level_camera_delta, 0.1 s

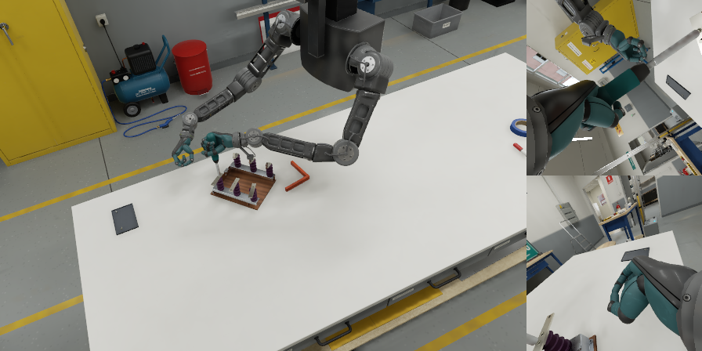R -438 1218 1270, 42 55 -72, -87 2 -49, 0, tips 18 39 106, 19 51 108, 6 43 70, -10 40 62. L -333 1040 1159, -79 4 -62, 62 -4 -79, 0, tips 35 -63 103, 19 -36 69, 5 -35 69, -9 -32 63. Base. Camera 1340, -6 71 70, 100 8 0

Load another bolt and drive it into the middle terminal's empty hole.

R500500500500500500501t500501499i500499499m500500500r500500500 L500494500500500500500t499498499i500492488m500488491r499491491 B500500500
